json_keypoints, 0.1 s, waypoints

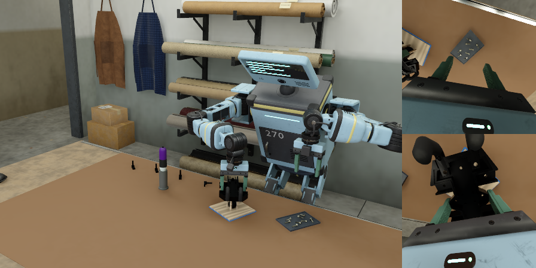R 537 -45 93, 0 -1 -100, 50 -87 0, 81. L 448 224 211, 0 0 -100, 0 100 0, 70. Base. Camera 1859 638 822, -80 -51 -31, -54 84 2
{"right": {"points": [537.7, -44.6, 212.5, 512.4, -1.6, 92.3, 562.5, -88.9, 92.7]}, "left": {"points": [447.7, 224.1, 331.4, 447.7, 269.0, 211.2, 447.6, 178.6, 211.5]}, "base": [0.0, 0.0, 0.000]}

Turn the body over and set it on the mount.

{"right": {"points": [537.7, -45.2, 214.6, 507.7, 6.3, 94.4, 567.1, -97.7, 94.7]}, "left": {"points": [449.9, 224.4, 326.4, 450.0, 248.7, 206.2, 449.7, 198.3, 206.5]}, "base": [0.0, 0.3, 0.000]}
